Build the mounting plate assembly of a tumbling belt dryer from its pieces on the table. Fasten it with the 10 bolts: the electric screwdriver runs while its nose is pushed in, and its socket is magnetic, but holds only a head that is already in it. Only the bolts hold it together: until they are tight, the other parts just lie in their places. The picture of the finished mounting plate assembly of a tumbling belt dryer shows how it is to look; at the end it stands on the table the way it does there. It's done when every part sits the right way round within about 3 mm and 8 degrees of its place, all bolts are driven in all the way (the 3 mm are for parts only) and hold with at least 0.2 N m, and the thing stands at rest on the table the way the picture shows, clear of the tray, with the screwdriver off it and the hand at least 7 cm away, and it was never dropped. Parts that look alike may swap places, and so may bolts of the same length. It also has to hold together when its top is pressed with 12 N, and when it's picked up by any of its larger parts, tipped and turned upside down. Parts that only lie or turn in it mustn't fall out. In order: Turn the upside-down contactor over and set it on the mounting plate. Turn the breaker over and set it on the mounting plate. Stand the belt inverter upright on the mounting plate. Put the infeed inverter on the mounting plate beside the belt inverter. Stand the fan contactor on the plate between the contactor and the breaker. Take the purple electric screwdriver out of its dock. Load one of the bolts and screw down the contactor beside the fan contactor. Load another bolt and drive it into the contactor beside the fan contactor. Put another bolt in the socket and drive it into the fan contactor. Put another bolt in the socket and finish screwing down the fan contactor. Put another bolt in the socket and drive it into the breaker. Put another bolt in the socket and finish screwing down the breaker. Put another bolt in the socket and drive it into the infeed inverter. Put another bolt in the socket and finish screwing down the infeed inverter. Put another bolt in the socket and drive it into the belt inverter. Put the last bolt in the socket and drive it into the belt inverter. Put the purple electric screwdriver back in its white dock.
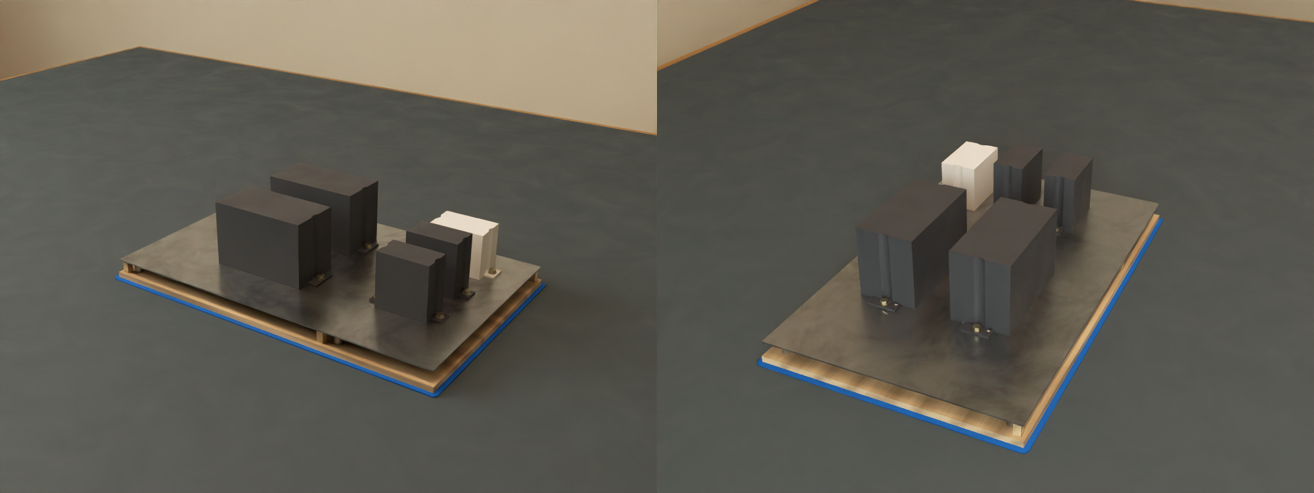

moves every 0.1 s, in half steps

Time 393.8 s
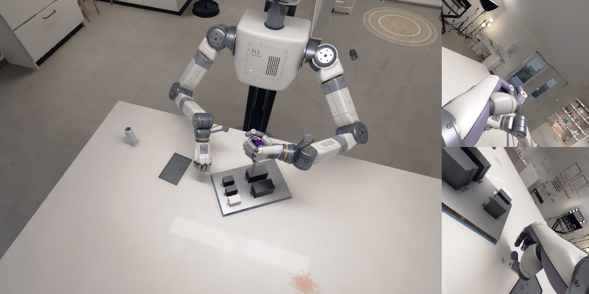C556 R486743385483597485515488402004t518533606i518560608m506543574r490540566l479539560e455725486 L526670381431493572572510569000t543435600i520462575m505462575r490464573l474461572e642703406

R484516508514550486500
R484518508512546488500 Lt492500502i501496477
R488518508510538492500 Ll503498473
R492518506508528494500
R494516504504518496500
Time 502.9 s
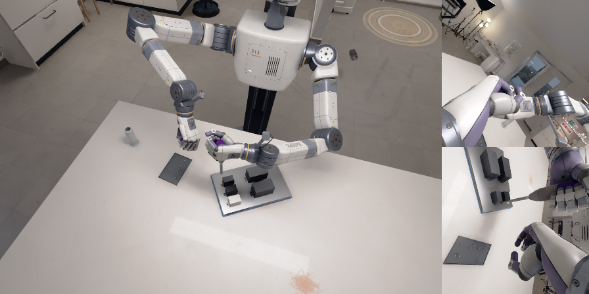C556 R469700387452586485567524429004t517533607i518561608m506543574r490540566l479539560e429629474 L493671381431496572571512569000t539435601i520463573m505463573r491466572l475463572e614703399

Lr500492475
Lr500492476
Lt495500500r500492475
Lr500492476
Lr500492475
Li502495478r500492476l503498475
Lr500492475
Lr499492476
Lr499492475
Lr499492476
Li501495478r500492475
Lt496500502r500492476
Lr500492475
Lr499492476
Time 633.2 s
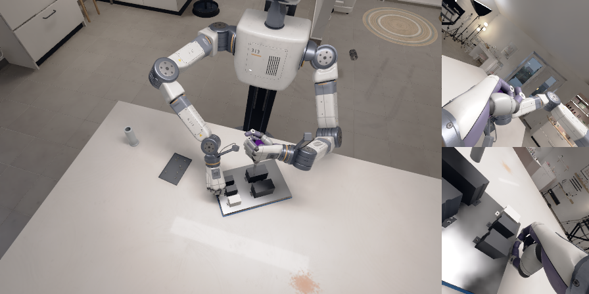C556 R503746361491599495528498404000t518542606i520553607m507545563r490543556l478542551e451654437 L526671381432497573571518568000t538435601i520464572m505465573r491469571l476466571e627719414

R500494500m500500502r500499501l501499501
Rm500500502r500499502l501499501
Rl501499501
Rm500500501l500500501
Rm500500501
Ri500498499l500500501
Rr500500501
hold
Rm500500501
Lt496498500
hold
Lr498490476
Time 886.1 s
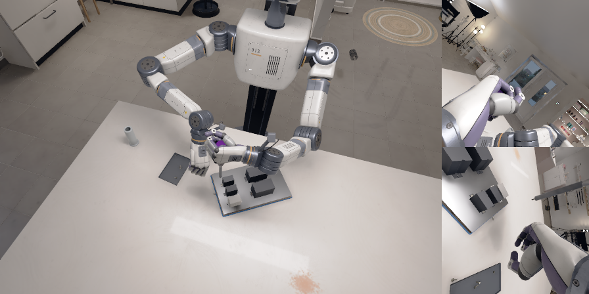C556 R479723375462592499538515409004t518533606i518561608m506543574r490540566l479539559e432668459 L494659370431495572570521568000t537435602i520464571m506466571r491471569l479472569e596706403

R468492512522504468500 L510594496
R478496508516504478500 L512590498
R490500506508502488500 L514584500500502498500e510536522
L512572500
R498500502502500498500 L510564500
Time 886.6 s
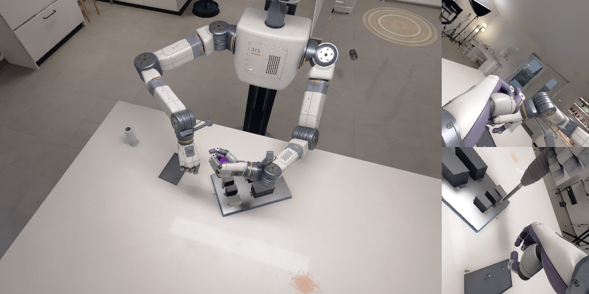C556 R474723377479597511539519410004t518533606i518561608m506543574r490540566l479539559e430668463 L497682369431495573571520568000t537435602i520464571m506466571r491471569l479472569e598715410

R500498500 L508552502t497495497
L506544502498500498500
L502534502
L502524500i501492485
L500514500
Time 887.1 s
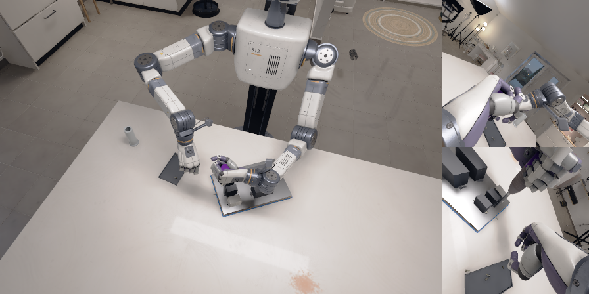C556 R474722377479597512539519410004t518533606i518561608m506543574r490540566l479539559e430668462 L498692369432495573571520568000t537435601i520464571m506466571r491471569l479472569e598718413

L500508500
hold
hold
Lm499492483
hold
Lr498487477
hold
hold
hold
hold
hold
hold
hold
hold
hold
Li502492484m500493482
hold
hold
hold
hold
hold
hold
hold
hold
hold
Lt497494497
Li501492484
hold
hold
hold
hold
hold
Lm500492483
hold
hold
hold
hold
hold
hold
Lt496495497
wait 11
Lt497495498
hold
hold
Lt496494497
Lr499487477
Lt497494497
hold
hold
hold
L502500500
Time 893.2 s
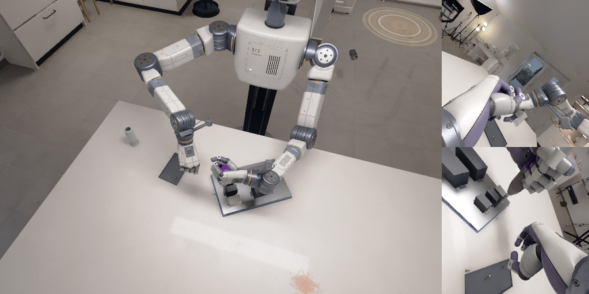C556 R474722377479597512539519410004t518533606i518561608m506543574r490540566l479539559e430668462 L498693369432496573571520568000t538435602i520464571m506466571r491471569l479472569e598718414

L502500502
L504502502
hold
L502502500
L500502500r498487477
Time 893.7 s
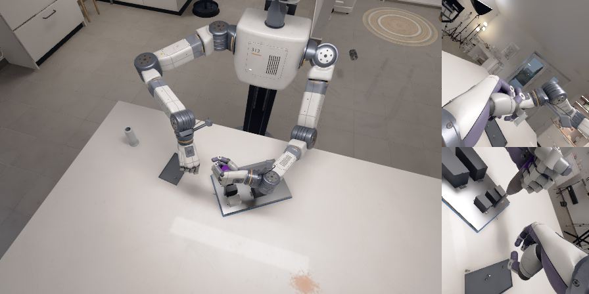C556 R474722377479597512539519410004t518533606i518561608m506543574r490540566l479539559e430668462 L499694369432496573571520568000t538435602i520464571m506466571r491471569l479472569e598719414

L500504502
Lt497494496
L500502502
L500502500t495494496
hold
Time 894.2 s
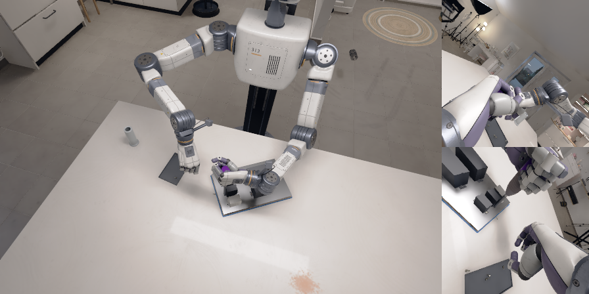C556 R474722377479597512539519410004t518533606i518561608m506543574r490540566l479539559e430668462 L499695370432496573571520568000t537434601i520464571m506466571r491471569l479472569e598719414

L500502500t497494497
L500502500
L498502500t497495497
L498502502
L498502504
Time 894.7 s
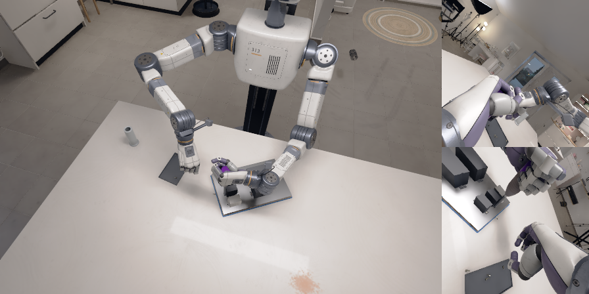C556 R474722377479597512539519410004t518533606i518561608m506543574r490540566l479539559e430668462 L498696370431496573571520568000t537434601i520464571m506466571r491471569l479472569e598719414

L502502506
L504500504
L504500500t497495498
L504500496
L500500496m499493482
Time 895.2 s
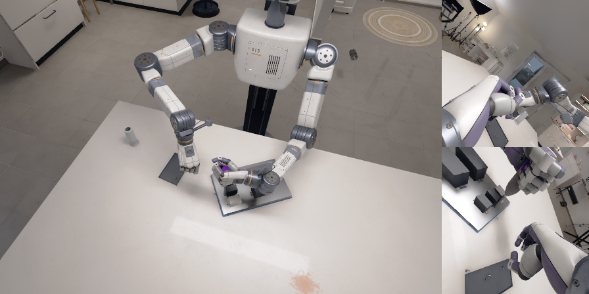C556 R474722377479597512539519410004t518533606i518561608m506543574r490540566l479539559e430668462 L499696370432496573571520567000t537435602i520464571m506466571r491471569l479472569e598719415

L498500494
L496502496
L496500500
L498502504
L502500504
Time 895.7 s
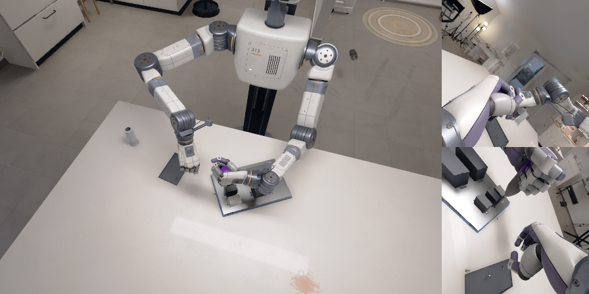C556 R474722377479597512539519410004t518533606i518561608m506543574r490540566l479539559e430668462 L498696370431496573571520568000t537435602i520464571m505466571r491471569l479472569e598719414

hold
L504500500
hold
L500502498
hold
Lm500492483
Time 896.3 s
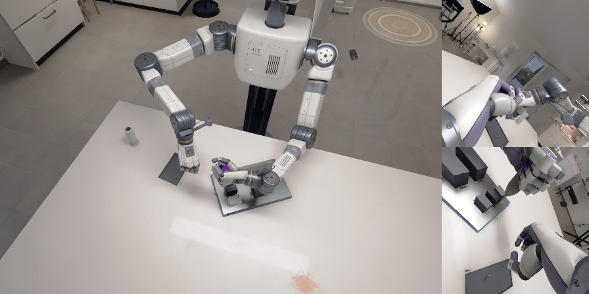C556 R474722377479597512539519410004t518533606i518561608m506543574r490540566l479539559e430668462 L499696370432496573571520568000t537435602i520464571m505466571r491471569l479472569e598719415

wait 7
Lr499487478
hold
hold
hold
Lr498487478
hold
hold
L500504500
hold
L500506500
hold
L500506498
hold
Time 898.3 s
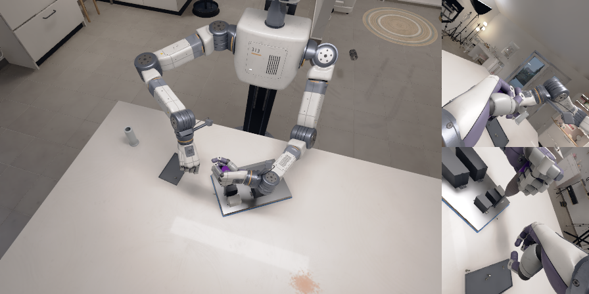C556 R474722377479597512539519410004t518533606i518561608m506543574r490540566l479539559e430668462 L498696370432497573571520568000t537435602i520464571m505466571r491471569l479472569e598719415

L502506498t497494496
hold
hold
L500506498
Lt496494497
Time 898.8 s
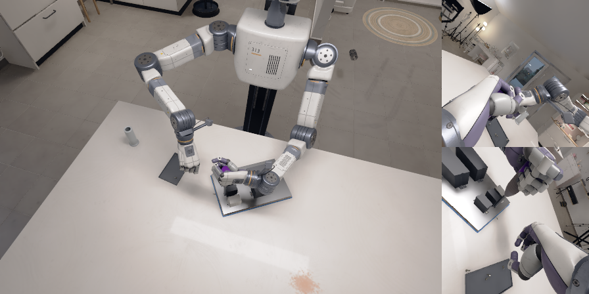C556 R474722378479597512539519410004t518533606i518561608m506543574r490540566l479539559e430668462 L499697370432497573571520568000t537434601i520464571m505466571r491471569l479472569e598719415

hold
L500506498t497495497
hold
L500508498
Lt496495498
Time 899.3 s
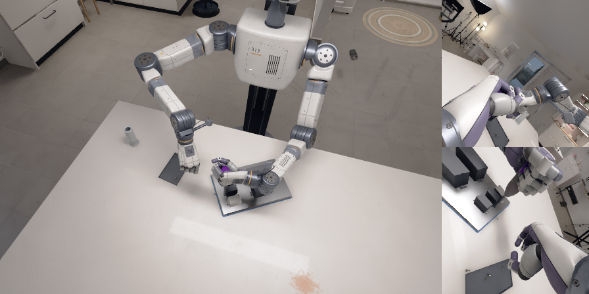C556 R474722378479597512539519410004t518533606i518561608m506543574r490540566l479539559e430668462 L498697370432497573571520568000t537434601i520464571m505466571r491471569l479472569e598719415

L502506498
Lt497495498
hold
L500508498
hold
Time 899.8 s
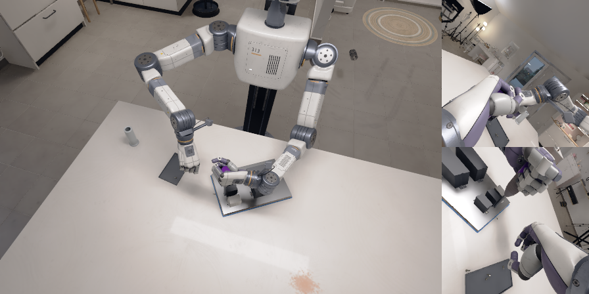C556 R474722378479597512539519410004t518533606i518561608m506543574r490540566l479539559e430668462 L499697370432497573571520568000t537435602i520464571m505466571r491471569l479472569e598719415

L500506498
hold
hold
hold
L502508498
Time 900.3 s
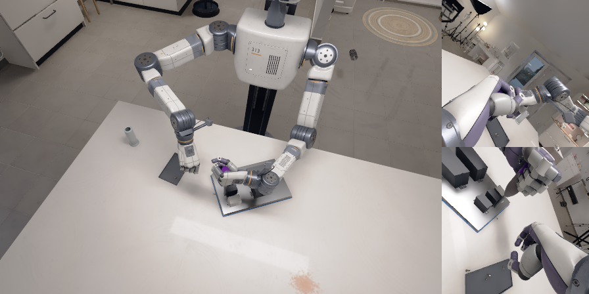C556 R474722377479597512539519410004t518533606i518561608m506543574r490540566l479539559e430668462 L498697370432497573571520568000t537435602i520464571m505466571r491471569l479472569e598719415

hold
hold
L500506498
hold
hold
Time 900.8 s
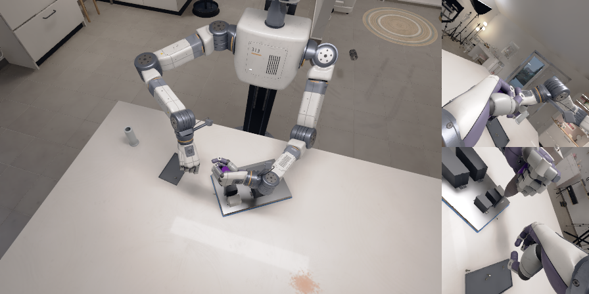C556 R474722378479597512539519410004t518533606i518561608m506543574r490540566l479539559e430668462 L499697370432497573571520567000t537435602i520464571m505466571r491471569l479472569e598719415

Le446518535
hold
Li502493484
L500506498
hold
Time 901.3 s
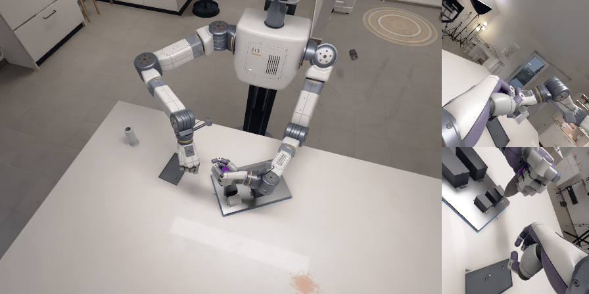C556 R474722378479597512539519410004t518533606i518561608m506543574r490540566l479539559e430668462 L498697370432497573571520568000t538435602i520464571m506466571r491471569l479472569e591721419

hold
hold
hold
L500508498
hold
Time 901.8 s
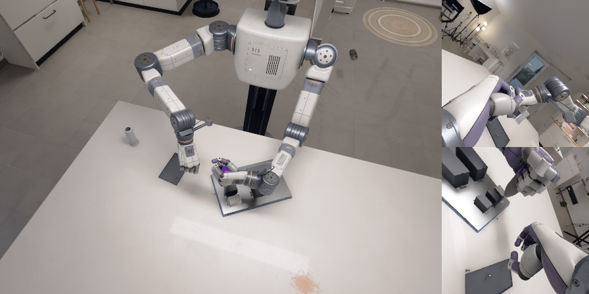C556 R474722378479597512539519410004t518533606i518561608m506543574r490540566l479539559e430668462 L499698370432497573571520568000t538435602i520464571m506466571r491471569l479472569e591721419

hold
Li501492484
hold
hold
Lt497494496e488502508
